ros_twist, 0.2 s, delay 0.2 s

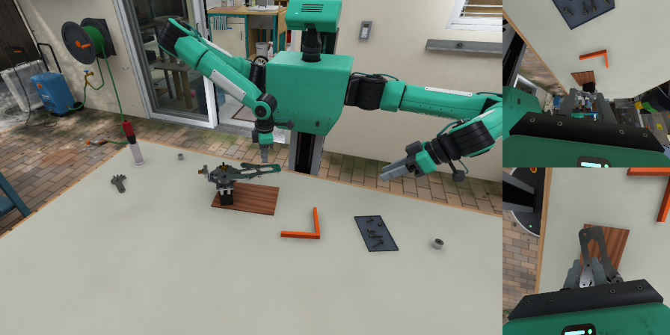R 392 -77 921, 0 0 -100, 89 45 0, 22. L 475 327 1017, 0 -71 -70, 98 -15 15, 39. Base. Camera 1177 195 1510, -73 -31 -61, -37 93 -3

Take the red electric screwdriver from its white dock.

right_twist: {linear: {x: 0.000, y: 0.000, z: 0.007}, angular: {x: 0.00, y: 0.00, z: 0.00}}
right_gripper: {position: 0.022}
left_twist: {linear: {x: 0.000, y: 0.001, z: 0.004}, angular: {x: 0.00, y: 0.00, z: 0.00}}
left_gripper: {position: 0.039}
cmd_vel: {linear: {x: 0.000, y: 0.000}, angular: {z: 0.00}}
